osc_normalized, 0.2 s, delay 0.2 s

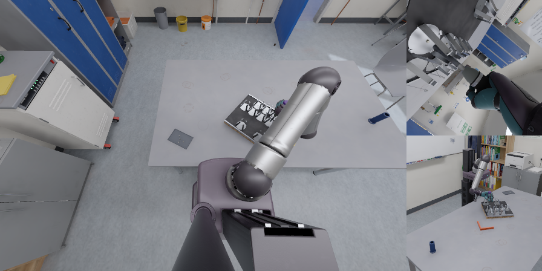R 537 -316 181, 96 -27 -10, 26 96 -13, 0, tips 35 64 103, 20 37 68, 5 36 68, -9 32 64, -22 31 61. Base. Camera 3 152 847, 41 1 -91, 1 -100 0

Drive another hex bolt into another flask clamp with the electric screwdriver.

[0.000, 0.006, 0.082, 0.000, 0.000, 0.000, 1.00, 0.000, 0.000, 0.000, 0.000, 0.000, 0.000, 0.000, 0.000, 0.000, 0.000, 0.000, 0.000, 0.000, 0.000, 0.000, 0.000, 0.000, 0.000]
